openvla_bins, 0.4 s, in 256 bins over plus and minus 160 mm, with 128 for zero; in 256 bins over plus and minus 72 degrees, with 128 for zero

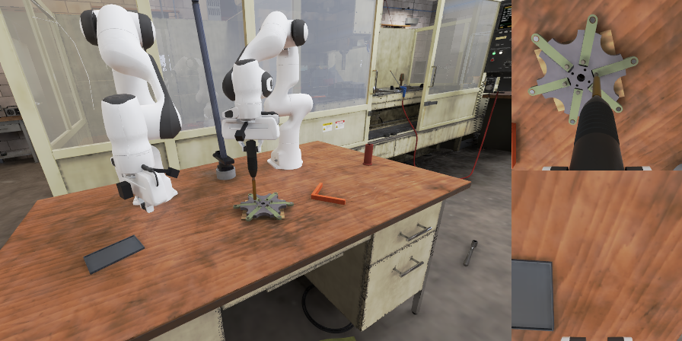R -295 96 657, 7 93 35, 74 19 -65, 13. L -15 -79 858, 6 93 35, -95 -5 31, 35. Camera 473, -6 -93 -35

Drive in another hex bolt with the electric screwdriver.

128 128 128 128 128 128 42 128 132 124 128 128 128 83
